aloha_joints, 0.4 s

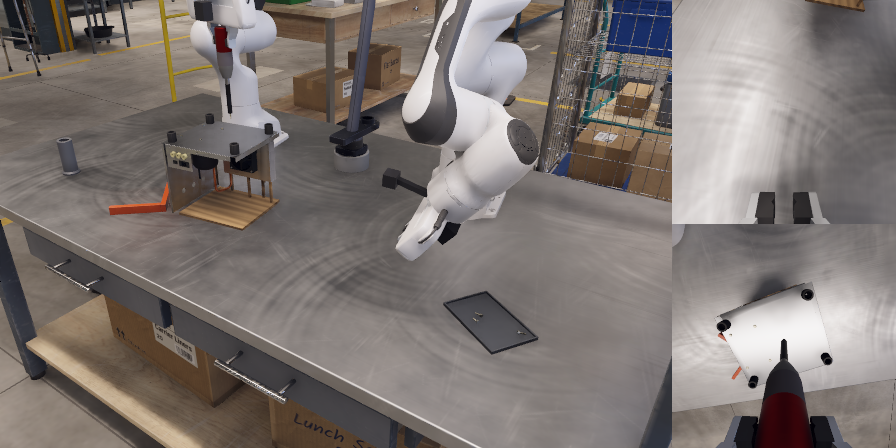R joints 75 -27 -29 133 -13 72 64, 377 -75 1160, 0 1 -100, 18 98 0, 34. L joints -65 9 42 145 40 53 50, 452 429 892, 0 -64 -77, -97 -18 16, 12. Camera 1266 853 1408, -71 -51 -48, -58 81 0
[-1.126, 0.159, 0.729, 2.538, 0.694, 0.917, 0.876, 0.15, 1.310, -0.479, -0.500, 2.315, -0.226, 1.261, 1.113, 0.43]

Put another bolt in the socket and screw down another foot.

[-1.140, 0.221, 0.643, 2.520, 0.356, 0.676, 1.108, 0.15, 1.237, -0.770, -0.500, 2.491, -0.345, 1.378, 0.968, 0.00]
